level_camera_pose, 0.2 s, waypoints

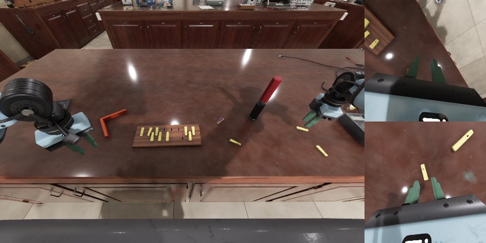R 588 447 374, 0 100 0, -39 0 -92, 30. L -321 379 203, 0 100 0, -76 0 -65, 30. Base. Head 0 50. Camera 501, 0 77 64, 100 0 0
R647612343500600500461500408030 L420595301500600500424500435030 B500500500 E500500

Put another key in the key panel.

R647616343500600500462500408030 E497499
